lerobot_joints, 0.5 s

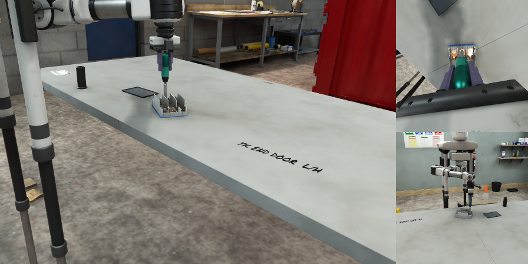R joints 61 95 -92 118 -87 85 -18, 673 -15 919, 1 0 -100, 97 -25 1, 30. Torso joints 657. Base. Camera -193 -1081 1210, 65 65 -38, 72 -69 4
{"j1.pos": 60.7, "j2.pos": 95.2, "j3.pos": -92.4, "j4.pos": 117.9, "j5.pos": -87.1, "j6.pos": 85.2, "j7.pos": -18.4, "grip.pos": 28, "t1.pos": 656.8, "forward.pos": 0.0, "left.pos": 0.0, "turn_left.pos": 0.0}

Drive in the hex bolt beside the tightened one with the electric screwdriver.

{"j1.pos": 60.7, "j2.pos": 94.7, "j3.pos": -93.0, "j4.pos": 117.6, "j5.pos": -87.1, "j6.pos": 85.0, "j7.pos": -18.6, "grip.pos": 0, "t1.pos": 656.4, "forward.pos": -0.1, "left.pos": -0.1, "turn_left.pos": 0.0}
